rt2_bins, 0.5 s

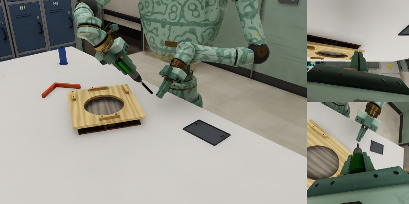R 481 -36 977, -44 44 -78, -2 86 50, 30. L 386 48 847, 65 -29 -70, 54 82 16, 2. Base. Camera 1433 482 1402, -81 -36 -46, -40 91 0

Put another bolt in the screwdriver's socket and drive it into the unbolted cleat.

0 124 131 123 130 130 128 219 128 128 128 128 128 128 255 128 128 128
